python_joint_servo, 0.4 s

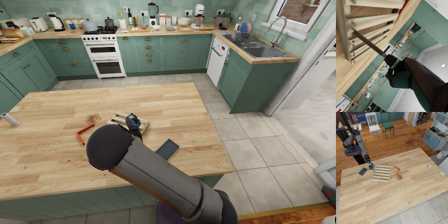R joints -62 53 -29 107 41 -48 -90, 607 253 194, 86 -50 -11, 49 86 -14, 0, tips 35 64 102, 20 38 67, 5 37 67, -9 33 63, -22 32 59. Torso joints 679. Base. Camera 22 144 807, 70 -9 -71, -13 -99 0
arm.servo_j([-1.087, 0.926, -0.500, 1.864, 0.714, -0.837, -1.566])
arm.gripper.move(0.000)
arm.move_thumb(0.035, 0.064, 0.102)
arm.move_index(0.020, 0.038, 0.067)
arm.move_middle(0.005, 0.037, 0.067)
arm.move_ring(-0.009, 0.033, 0.063)
arm.move_little(-0.022, 0.032, 0.059)
torso.move(0.679)
base.move(0.000, 0.000, 0.000)

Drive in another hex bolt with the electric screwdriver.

arm.servo_j([-1.089, 0.940, -0.498, 1.862, 0.722, -0.851, -1.562])
arm.move_thumb(0.034, 0.065, 0.102)
arm.move_index(0.021, 0.046, 0.057)
arm.move_middle(0.004, 0.047, 0.060)
arm.move_ring(-0.011, 0.043, 0.054)
arm.move_little(-0.023, 0.041, 0.047)
